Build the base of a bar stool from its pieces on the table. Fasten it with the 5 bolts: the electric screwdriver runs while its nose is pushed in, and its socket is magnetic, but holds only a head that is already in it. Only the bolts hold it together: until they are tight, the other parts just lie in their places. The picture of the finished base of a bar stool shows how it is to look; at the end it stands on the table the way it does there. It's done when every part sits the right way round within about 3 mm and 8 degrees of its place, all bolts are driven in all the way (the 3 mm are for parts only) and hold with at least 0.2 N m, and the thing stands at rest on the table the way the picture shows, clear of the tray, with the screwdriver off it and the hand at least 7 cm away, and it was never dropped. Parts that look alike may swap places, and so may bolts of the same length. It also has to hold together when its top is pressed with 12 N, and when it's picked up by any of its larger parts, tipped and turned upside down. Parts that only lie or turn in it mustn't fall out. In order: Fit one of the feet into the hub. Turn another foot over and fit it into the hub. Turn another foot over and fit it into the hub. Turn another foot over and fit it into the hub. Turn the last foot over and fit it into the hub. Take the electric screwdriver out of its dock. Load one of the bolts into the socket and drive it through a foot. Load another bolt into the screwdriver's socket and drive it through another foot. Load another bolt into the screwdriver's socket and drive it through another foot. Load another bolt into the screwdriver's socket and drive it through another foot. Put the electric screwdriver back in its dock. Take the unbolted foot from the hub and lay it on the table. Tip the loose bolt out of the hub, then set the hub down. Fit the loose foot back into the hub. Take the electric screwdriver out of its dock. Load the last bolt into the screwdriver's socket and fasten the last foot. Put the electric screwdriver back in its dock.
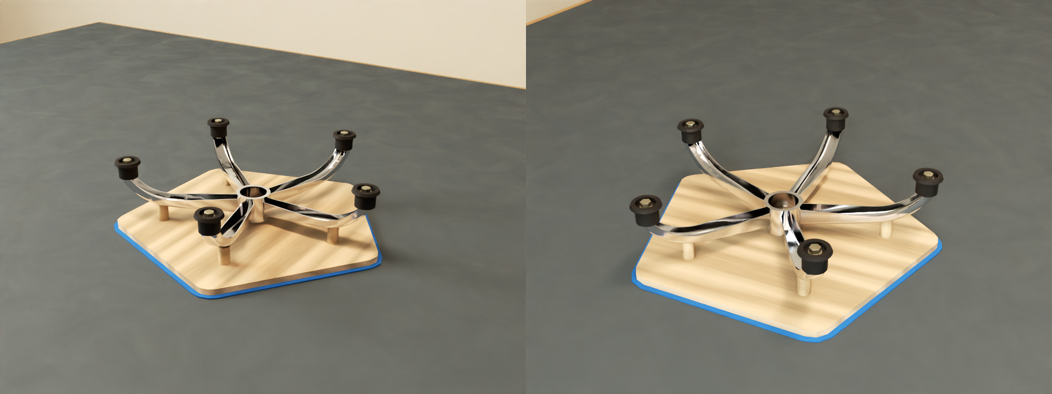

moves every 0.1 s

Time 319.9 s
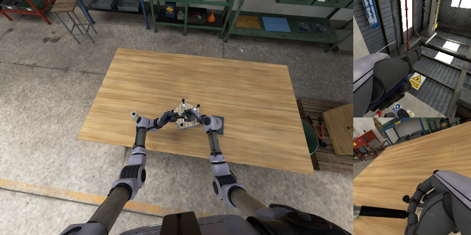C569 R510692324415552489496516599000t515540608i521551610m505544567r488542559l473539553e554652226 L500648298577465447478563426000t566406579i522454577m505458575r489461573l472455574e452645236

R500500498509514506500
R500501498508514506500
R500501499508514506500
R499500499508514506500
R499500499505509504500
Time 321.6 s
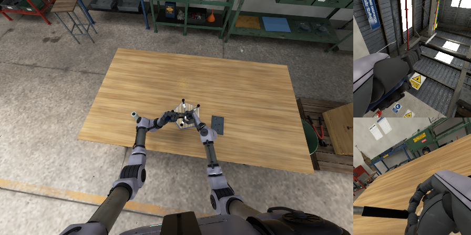C569 R510691324411542519521501598000t515540608i521551610m505544567r488542559l473539553e550653212 L500648299577465447478563426000t566406579i522454577m505458575r489461573l472455574e452645236

hold
hold
hold
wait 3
R500500501499498500500
R500499501498497499500
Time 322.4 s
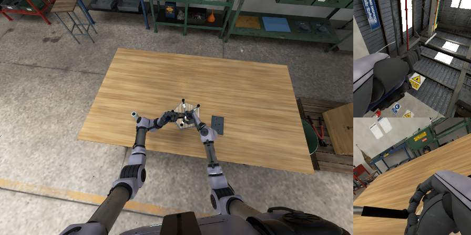C569 R510691324411542517519502598000t516539608i521551609m505544567r488542559l473539553e550653212 L500648298577465447478563426000t566406579i522455577m505458575r489461573l472455574e452645237

R500499501500501500500
R500499499504506502500
Li500500496
R500499500500499500500
R500499502498497499500 L501500501
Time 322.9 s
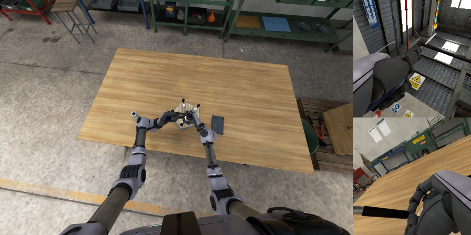C569 R510691324411541520522501598000t515539608i521551609m505544567r488542559l473539553e550653211 L500647298577465447478563426000t566406579i522455577m505458575r489461573l472455574e452645236

R500499502
hold
hold
hold
hold
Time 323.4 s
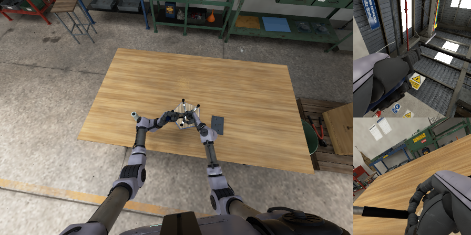C569 R510691324411541519521501598000t515539608i521551609m505544567r488542559l473539553e550653212 L500648299577465447478563426000t566406579i522455577m505458575r489461573l472455574e452645236

hold
hold
hold
hold
Ri500497499
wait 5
R499499500499498499500
R499500500498496498500
R500499500500500500500
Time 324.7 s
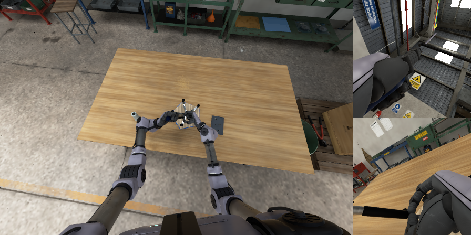C569 R510691324411543516519503598000t515539608i521551610m505544567r488542559l473539553e550653213 L500648299577465447478563426000t566406579i522455577m505458575r489461573l472455574e452645236

R500499499504506503500
R499500498503505502500
R499500499500500500500t502505497i500497498
R499499502498498499500
R500499502499498499500
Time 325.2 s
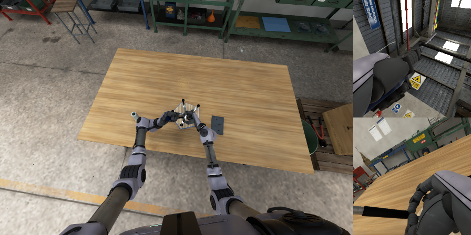C569 R510691324411541519522501598000t515539608i521551610m505544567r488542559l473539553e550653211 L500648299577465447478563426000t566406579i522455577m505458575r489461573l472455574e452645236

hold
hold
hold
hold
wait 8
R500500500
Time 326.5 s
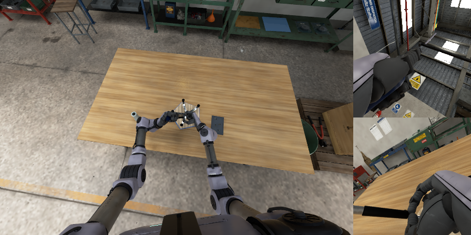C569 R510691324411541519521501598000t515539608i521551610m505544567r488542559l473539553e550653212 L500648299577465447478563426000t566406579i522455577m505458575r489461573l472455574e452645236

R502502501
R504504502
R507506503 Li500500496m500499495
R508506503
R507504502
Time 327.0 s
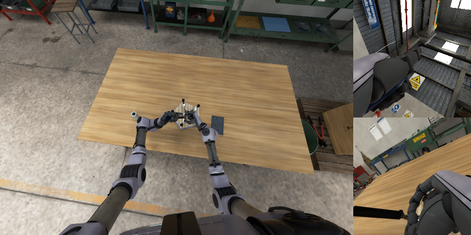C569 R512693325411542519521501598000t516541607i521549608m505544567r488542559l473539553e553653213 L500648299577465447478563426000t566406579i522455577m505458575r489461573l472455574e452645237

R504503501t500503499i500497499
R502502501t500504498i500497498m500500499r500500499
Rt501505498i500496498m500500498l500500499
Rt501506497i500495497m500500497r500501498l500501499
Rt501506498r500501498l500501498
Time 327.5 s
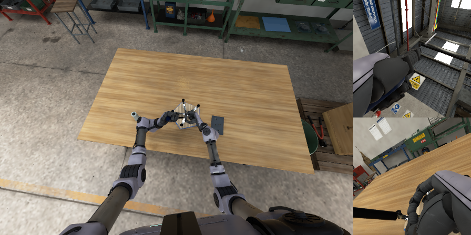C569 R513694325411541519521501598000t516541607i521549609m505544565r488542558l472540553e554653214 L500648298577465447478563426000t566406579i522455577m505458575r489461573l472455574e452645237

Rm500501498r500501498
hold
Rt501506497r500500499
Rm500500499
hold
hold
hold
hold
hold
Rl500500499
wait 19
